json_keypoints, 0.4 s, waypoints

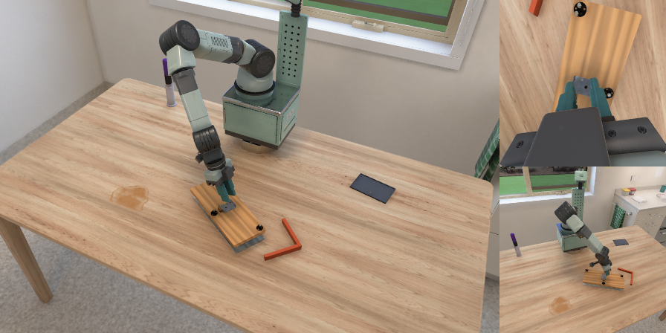R 467 99 122, 1 33 -94, 99 -11 -2, 24. Camera 1369 608 1160, -68 -32 -66, -44 90 1
{"arm": {"points": [465.6, 59.3, 235.4, 445.2, 101.1, 122.6, 489.1, 96.2, 121.5]}}

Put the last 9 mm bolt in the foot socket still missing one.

{"arm": {"points": [405.1, 150.2, 257.7, 396.2, 178.7, 139.4, 431.2, 151.8, 138.5]}}
